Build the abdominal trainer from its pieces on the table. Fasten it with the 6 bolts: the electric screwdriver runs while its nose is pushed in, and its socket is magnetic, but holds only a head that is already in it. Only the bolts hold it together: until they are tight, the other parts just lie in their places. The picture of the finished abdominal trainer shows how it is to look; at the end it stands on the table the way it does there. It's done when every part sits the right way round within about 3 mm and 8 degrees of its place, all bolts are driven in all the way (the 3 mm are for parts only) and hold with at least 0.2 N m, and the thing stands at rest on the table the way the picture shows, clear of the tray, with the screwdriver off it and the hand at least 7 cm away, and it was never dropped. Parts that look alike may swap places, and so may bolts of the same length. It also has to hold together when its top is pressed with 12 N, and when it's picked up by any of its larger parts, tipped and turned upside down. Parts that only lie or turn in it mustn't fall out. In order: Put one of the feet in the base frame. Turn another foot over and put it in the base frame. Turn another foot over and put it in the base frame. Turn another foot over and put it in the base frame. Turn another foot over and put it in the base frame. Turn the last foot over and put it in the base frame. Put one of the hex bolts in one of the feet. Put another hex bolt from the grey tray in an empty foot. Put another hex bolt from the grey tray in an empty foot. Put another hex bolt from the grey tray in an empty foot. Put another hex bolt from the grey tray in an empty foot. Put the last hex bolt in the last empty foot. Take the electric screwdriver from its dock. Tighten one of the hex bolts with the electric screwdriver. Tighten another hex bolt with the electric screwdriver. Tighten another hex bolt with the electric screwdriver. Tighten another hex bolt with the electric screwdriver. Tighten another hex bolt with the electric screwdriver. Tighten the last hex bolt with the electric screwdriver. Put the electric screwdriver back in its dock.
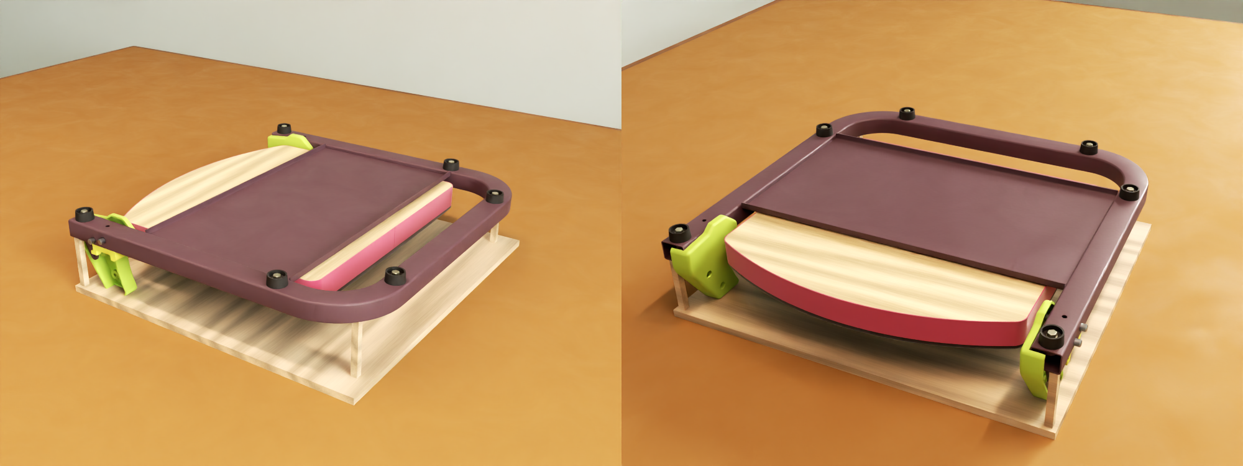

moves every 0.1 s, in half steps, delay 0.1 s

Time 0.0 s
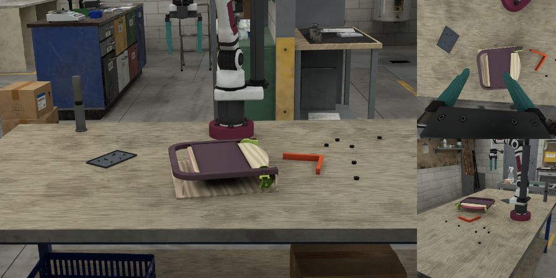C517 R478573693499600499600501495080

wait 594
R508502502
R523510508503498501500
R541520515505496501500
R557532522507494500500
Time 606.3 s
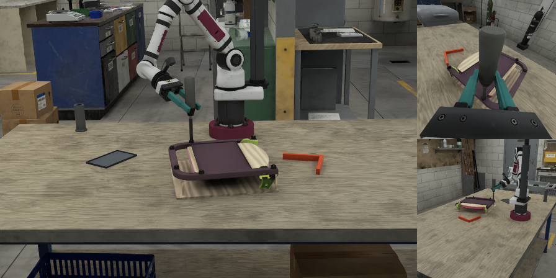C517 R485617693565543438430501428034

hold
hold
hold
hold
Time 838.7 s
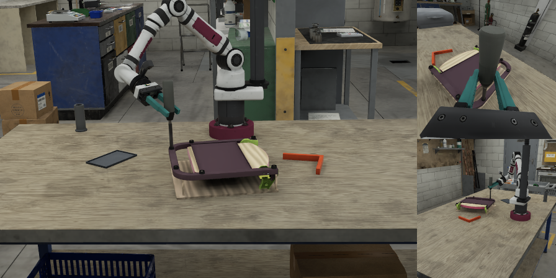C517 R470616678566541438431502428034

hold
hold
hold
R500506500
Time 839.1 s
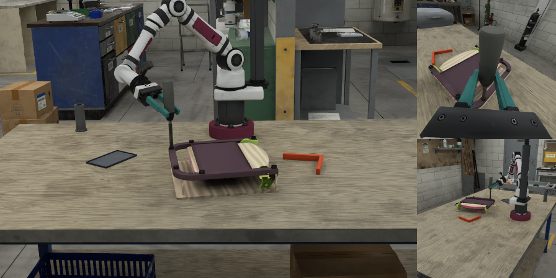C517 R470616678566541438431502428034

hold
hold
hold
R500506500
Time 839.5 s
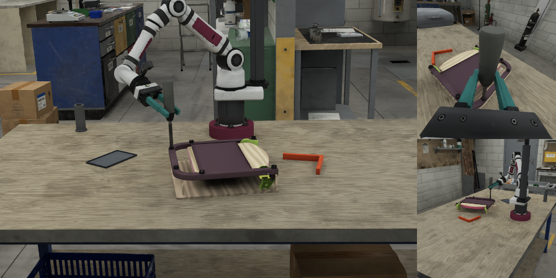C517 R470616678566541438431502428034

hold
hold
hold
R500506500
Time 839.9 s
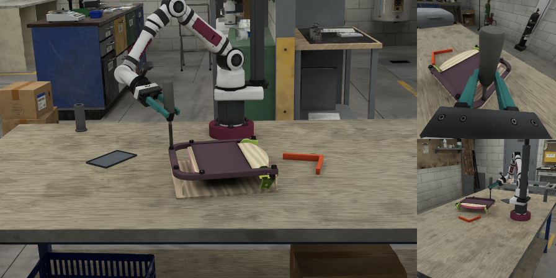C517 R470617678566541438431502428034

hold
hold
hold
hold
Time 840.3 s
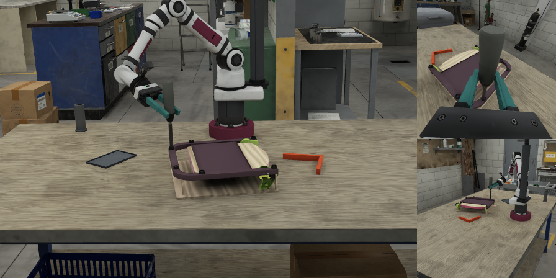C517 R470617678566541438431502428034

hold
R500504500
hold
R500506500
hold
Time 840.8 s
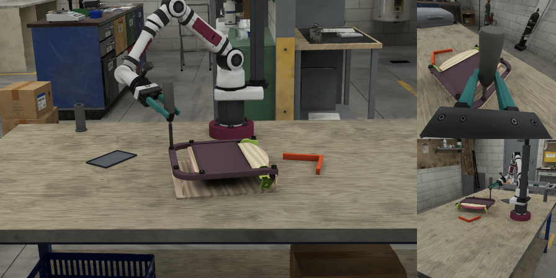C517 R470617678566541438431502428034

hold
R500506500
hold
hold
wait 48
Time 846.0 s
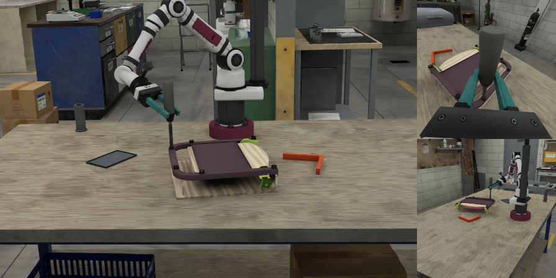C517 R470617678566541438431502428034

hold
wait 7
R500502500
R500496500
R500488500
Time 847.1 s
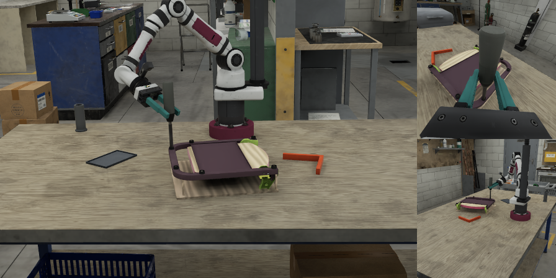C517 R470617678566541438431502428034

R500480500
R494476506500504500500
R481482518500508500500
R466488534500514500500
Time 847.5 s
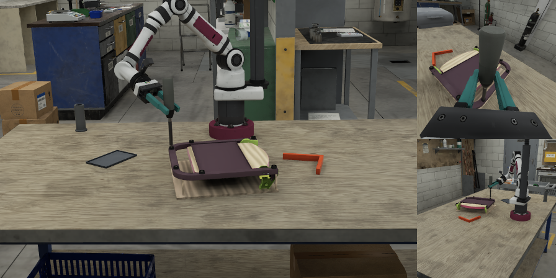C517 R469614678566542437430502428034

R454490552500520500500
R445492564500526500500
R436490572500530500500
R428490574502532499500
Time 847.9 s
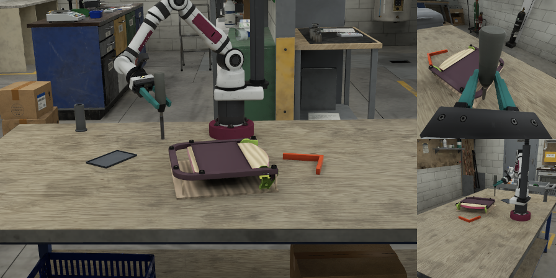C517 R460612688556541428421501439034

R422494578502532499500
R422500578502532499500
R423500575501532502500
R423498575501532502500
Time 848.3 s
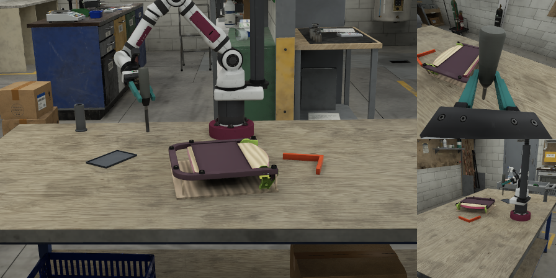C517 R445610704538541417409502459034

R425494578500534500500
R424492581502534499500
R425490583503534501500
R428492583501534502500
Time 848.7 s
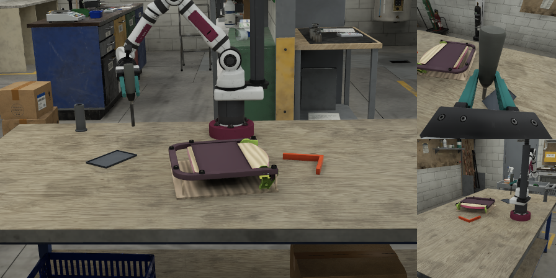C517 R429609720518541411402502482034

R427496582500534500500
R427498582500532500500
R427496582500534500500
R424490581501534502500
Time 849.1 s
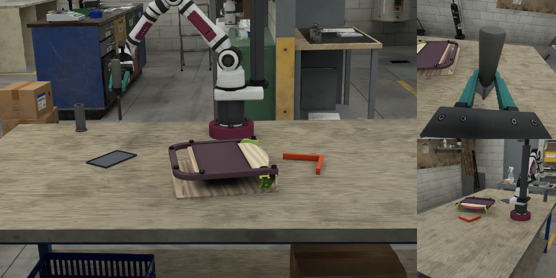C517 R414608737497541409400502505034

R422486580503534501500
R419486580500536500500
R420490581500536500500
R422492585501536502500
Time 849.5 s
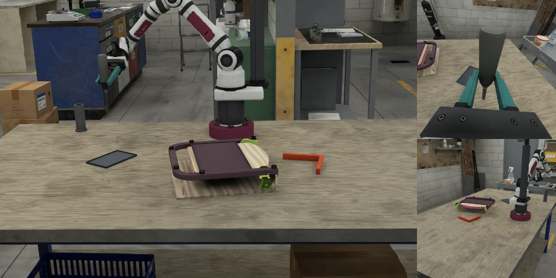C517 R398606754475542413404503528034

R422494585501536502500
R425494585501534502500
R426496587501534502500
R429496588501536502500
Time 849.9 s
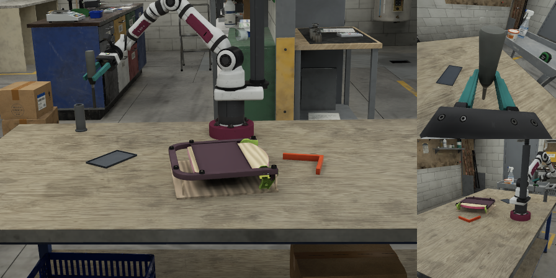C517 R382605772456542421413503550034

R431496584500534500500
R439494577501530502500
R446496566501526502500
R457502553501522502500
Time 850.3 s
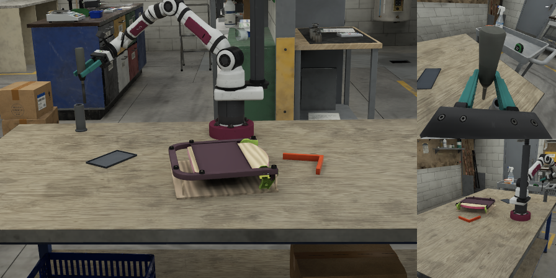C517 R368605789439542433426503568034

R469510539501516502500
R483522522501510502500
R493536511500506500500
R498550504
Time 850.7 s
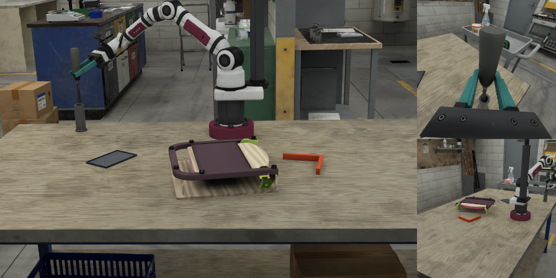C517 R361607798432542440435502576034

R498562501
R497566499
R498562501
R498552501
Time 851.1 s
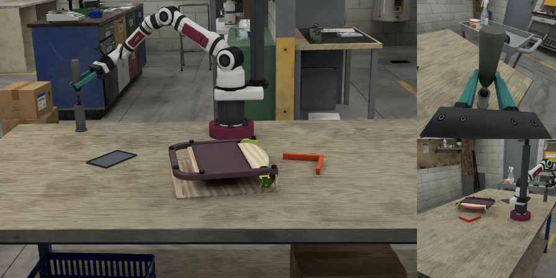C517 R360619798431542441435502576034

R501542502
R500530500
R500516500
R500510500
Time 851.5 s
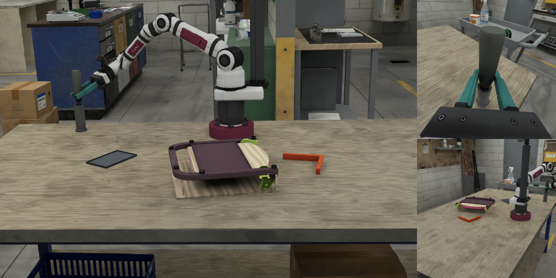C517 R360628798431542441435502576034

R500508500
R500506500
hold
hold
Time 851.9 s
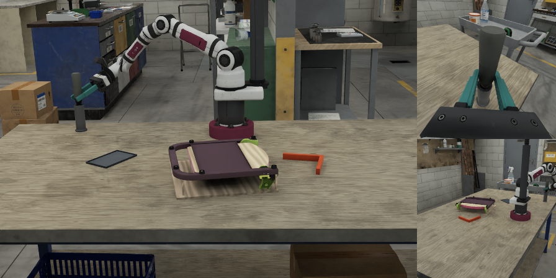C517 R360630798431542441435502576034

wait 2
R500500500
hold
R501502497
R501504497
hold
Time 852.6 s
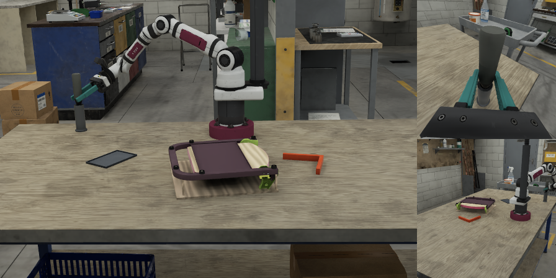C517 R360631798431542441435502576034

R500504500
R500504500
R500504500
R500502500
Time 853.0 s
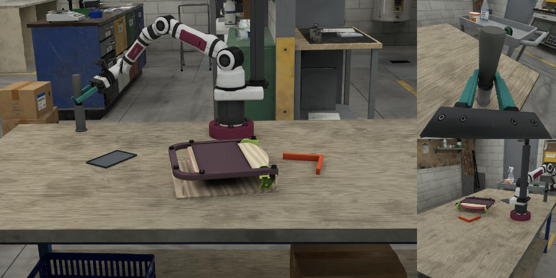C517 R360632798431542441435502576034

R501504497
R501504497
R500504500
R502504499
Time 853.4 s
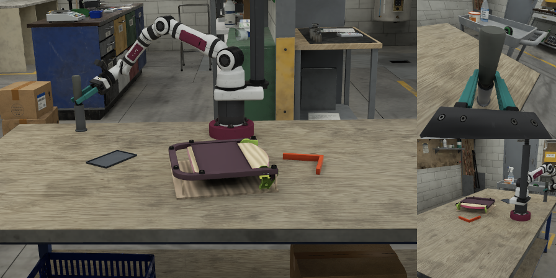C517 R360633798431542441436502576034

hold
R501502497
hold
hold
R499502498
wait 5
R501502497
hold
hold
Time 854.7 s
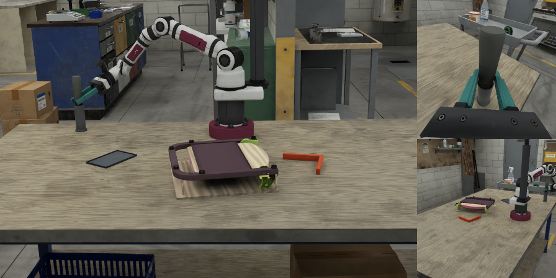C517 R360633798431542441436502577034

hold
hold
R499504498500500500526
hold
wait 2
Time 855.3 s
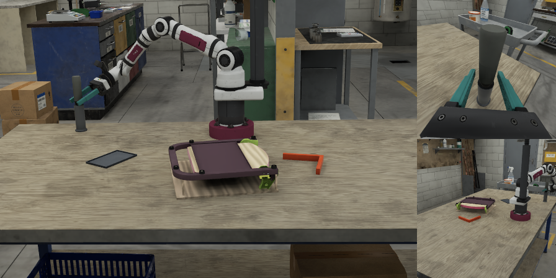C517 R360634797431542441436502577059

R504500502
R518496511
R530492520
R539490528
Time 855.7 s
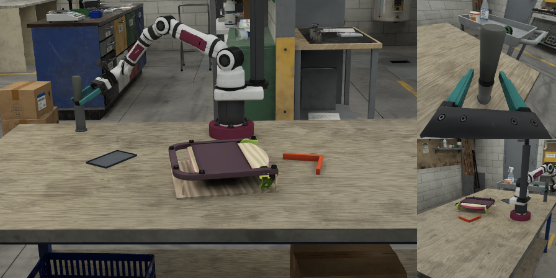C517 R362633799431542441436502577060

R541484531
R532476528
R522468522
R511470515
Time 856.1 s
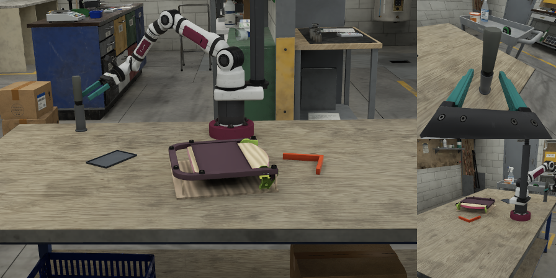C517 R370629805431542441436502577060

R505476509
R502486503
hold
hold
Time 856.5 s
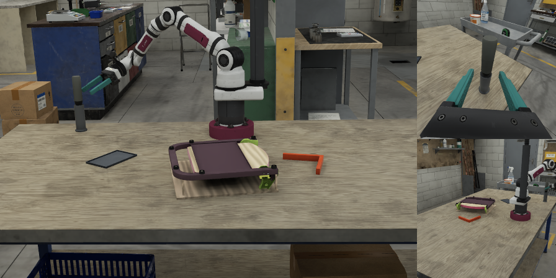C517 R371625806431542441436502577060

hold
hold
hold
hold
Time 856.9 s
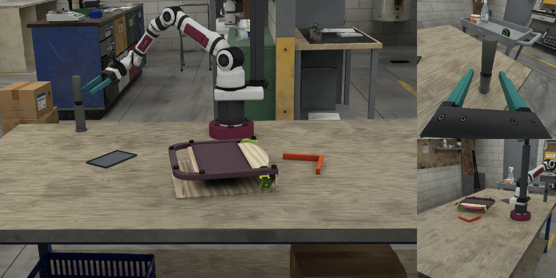C517 R371625806431542441436502577060

hold
hold
hold
hold
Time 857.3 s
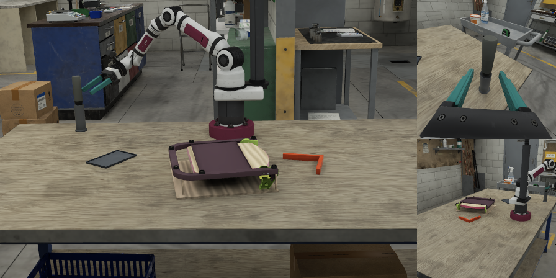C517 R371625806431542441436502577060

done
